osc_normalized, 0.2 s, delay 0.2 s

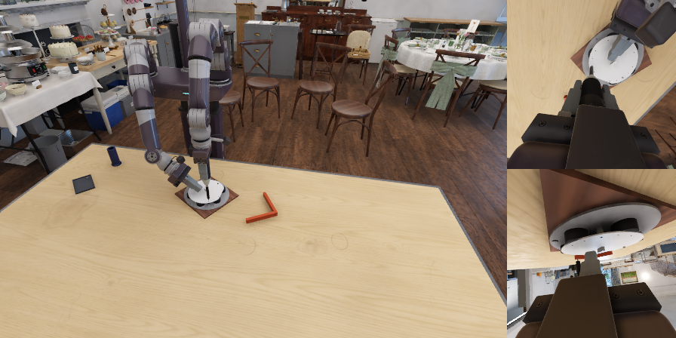R 455 207 52, 2 78 -62, -100 2 -1, 0. L 497 265 176, 0 0 -100, -99 -16 0, 37. Base. Camera 1240 593 782, -79 -15 -59, -20 98 2

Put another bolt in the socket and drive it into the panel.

[0.000, 0.001, -0.023, 0.000, 0.000, 0.000, 1.00, -0.008, -0.004, -0.020, 0.000, 0.000, 0.000, 0.41, 0.000, 0.000, 0.000]
